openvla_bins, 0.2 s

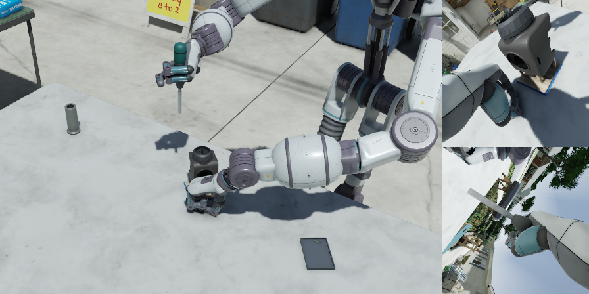R -191 -208 1492, -90 22 -37, 43 53 -73, 0, tips 48 75 129, 30 48 84, 8 48 83. L -52 197 1596, -5 80 60, 96 21 -20, 0, tips 24 -47 132, 28 -64 135, 9 -54 84. Base. Camera 1112, 5 -80 -60

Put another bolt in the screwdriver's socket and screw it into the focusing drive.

128 128 128 128 128 128 0 128 128 128 128 128 128 128 128 128 128 128 128 128 128 128 0 128 128 128 128 128 128 128 128 128 128 128 128
